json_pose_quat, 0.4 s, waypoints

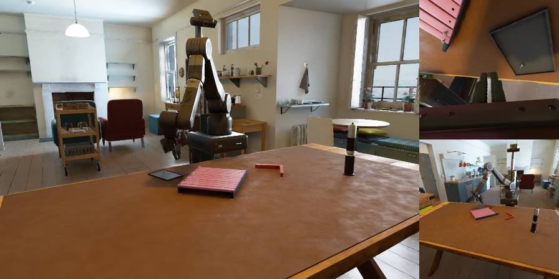R 271 -376 90, -45 35 -82, -19 -94 -29, 6. Base. Camera 1463 -921 415, -84 51 -19, 52 85 -1
{"arm": {"position": [0.271, -0.376, 0.090], "rotation": [0.167, -0.953, 0.054, 0.247], "gripper": 0.006}, "base": [0.000, 0.000, 0.000]}

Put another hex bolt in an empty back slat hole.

{"arm": {"position": [0.319, -0.335, 0.098], "rotation": [0.120, -0.977, -0.165, 0.070], "gripper": 0.000}}
